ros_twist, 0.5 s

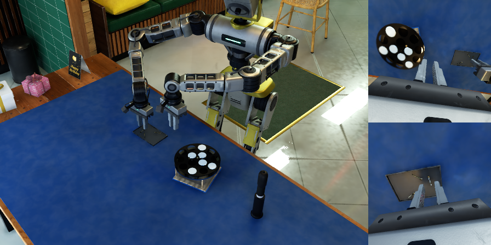R 433 -284 41, 0 0 -100, -9 -100 0, 26. L 517 -36 214, 1 0 -100, -25 -97 0, 16. Base. Camera 1542 733 1280, -63 -44 -64, -57 82 -1

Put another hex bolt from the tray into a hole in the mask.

right_twist: {linear: {x: -0.001, y: -0.001, z: -0.005}, angular: {x: 0.00, y: 0.00, z: 0.05}}
right_gripper: {position: 0.018}
left_twist: {linear: {x: 0.000, y: 0.000, z: 0.000}, angular: {x: 0.00, y: 0.00, z: 0.00}}
left_gripper: {position: 0.016}
cmd_vel: {linear: {x: 0.000, y: 0.000}, angular: {z: 0.000}}
